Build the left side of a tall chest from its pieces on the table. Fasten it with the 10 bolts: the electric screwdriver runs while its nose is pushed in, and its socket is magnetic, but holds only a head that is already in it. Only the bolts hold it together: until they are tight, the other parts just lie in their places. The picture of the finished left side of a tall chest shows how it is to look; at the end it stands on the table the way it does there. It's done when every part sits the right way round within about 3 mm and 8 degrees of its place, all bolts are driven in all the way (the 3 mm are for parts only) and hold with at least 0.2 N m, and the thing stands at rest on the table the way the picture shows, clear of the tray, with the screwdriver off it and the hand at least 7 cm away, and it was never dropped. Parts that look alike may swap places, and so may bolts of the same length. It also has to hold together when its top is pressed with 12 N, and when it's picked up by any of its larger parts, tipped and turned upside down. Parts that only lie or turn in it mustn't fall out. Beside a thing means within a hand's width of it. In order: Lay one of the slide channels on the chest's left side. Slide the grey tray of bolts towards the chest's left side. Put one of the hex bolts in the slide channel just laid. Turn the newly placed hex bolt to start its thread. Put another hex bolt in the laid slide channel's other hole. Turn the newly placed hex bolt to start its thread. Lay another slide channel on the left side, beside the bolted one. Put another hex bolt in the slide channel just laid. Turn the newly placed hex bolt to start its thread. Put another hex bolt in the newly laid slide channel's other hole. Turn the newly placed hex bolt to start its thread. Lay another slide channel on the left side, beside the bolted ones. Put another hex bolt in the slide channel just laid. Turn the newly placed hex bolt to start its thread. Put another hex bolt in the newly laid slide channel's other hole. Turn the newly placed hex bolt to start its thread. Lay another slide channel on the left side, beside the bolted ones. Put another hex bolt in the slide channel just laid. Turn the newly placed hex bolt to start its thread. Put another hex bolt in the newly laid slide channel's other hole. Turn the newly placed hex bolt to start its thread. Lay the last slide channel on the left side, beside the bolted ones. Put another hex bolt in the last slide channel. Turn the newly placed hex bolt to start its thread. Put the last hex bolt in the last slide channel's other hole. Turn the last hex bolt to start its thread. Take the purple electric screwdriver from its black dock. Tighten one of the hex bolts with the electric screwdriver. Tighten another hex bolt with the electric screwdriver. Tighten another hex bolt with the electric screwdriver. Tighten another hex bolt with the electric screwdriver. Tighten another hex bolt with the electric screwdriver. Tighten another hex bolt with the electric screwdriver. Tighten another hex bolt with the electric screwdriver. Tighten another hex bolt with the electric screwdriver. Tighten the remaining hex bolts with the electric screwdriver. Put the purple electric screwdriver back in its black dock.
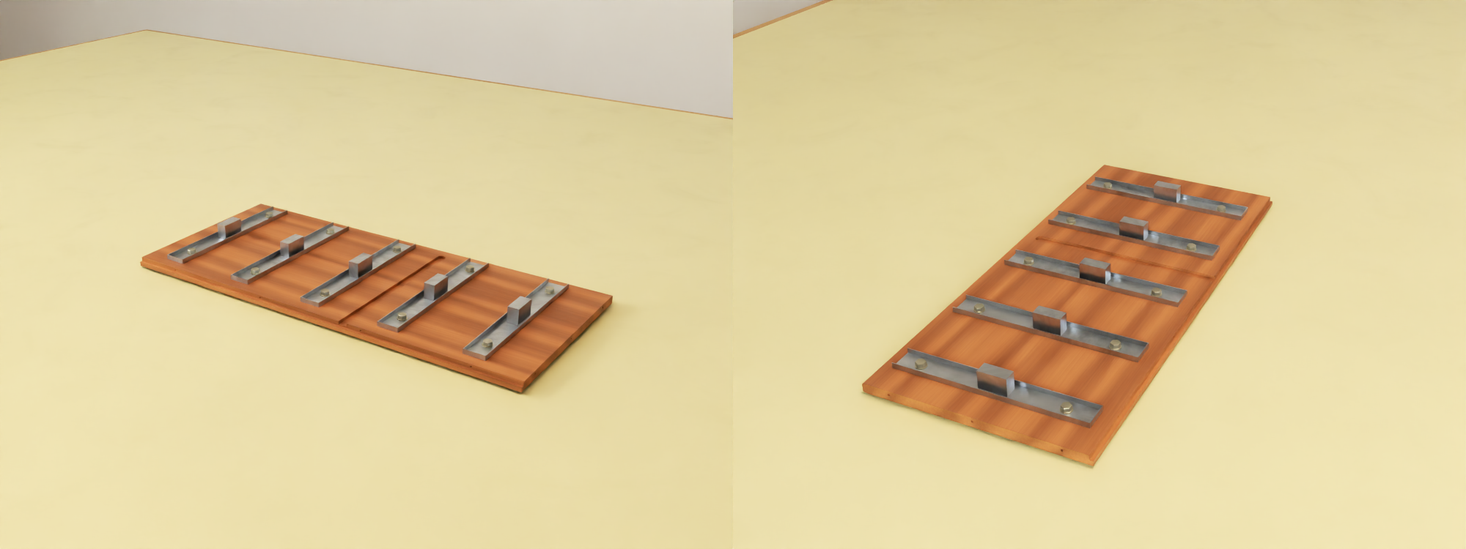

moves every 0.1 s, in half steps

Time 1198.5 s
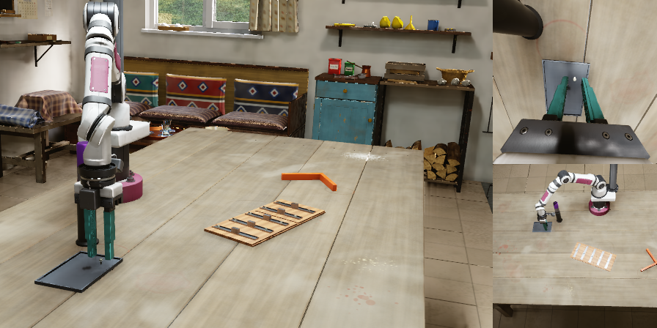C514 R433614510501600499596499471026

hold
hold
hold
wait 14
R498500501500498500488
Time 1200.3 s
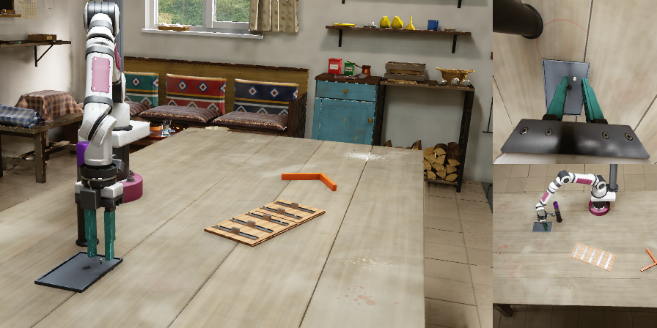C514 R433614510501600499596499471026

R499504503
R499506503
R501506502
R500504500
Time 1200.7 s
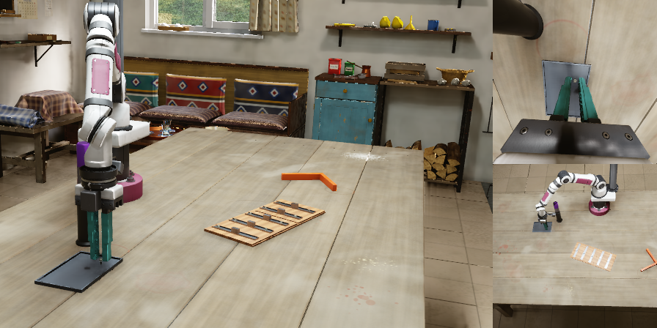C514 R432616510501600499596499472014

R500502500
hold
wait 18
R500500500501500502486
hold
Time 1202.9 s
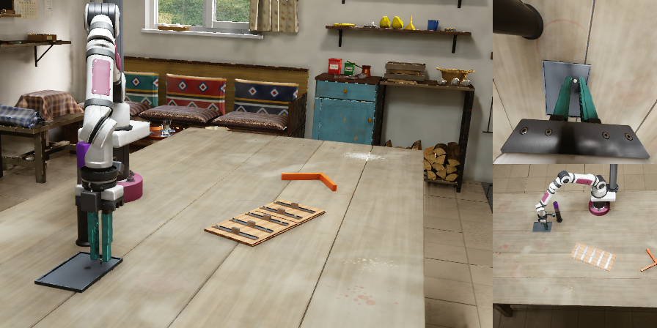C514 R432616510500600500596500472014

hold
hold
hold
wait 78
R506486504500494500500
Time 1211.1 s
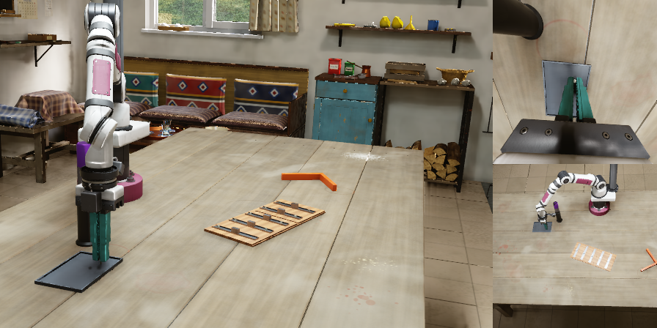C514 R432616510500600500596500472004

R515466508500482500500
R532460520502460499500
R554468531502436499500
R564480537502420499500
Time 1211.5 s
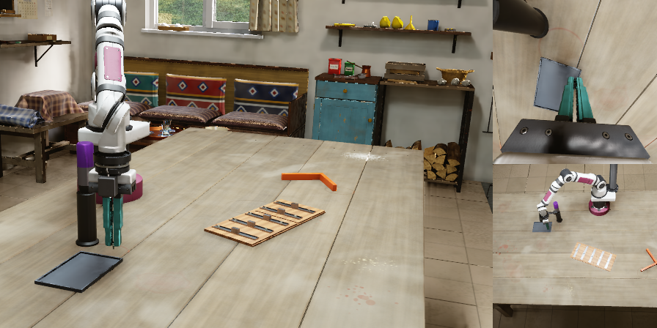C514 R440608514500600499600500501004

R564488537502412499500
R558492535502410499500
R555494533502410499500
R553494529502410499500
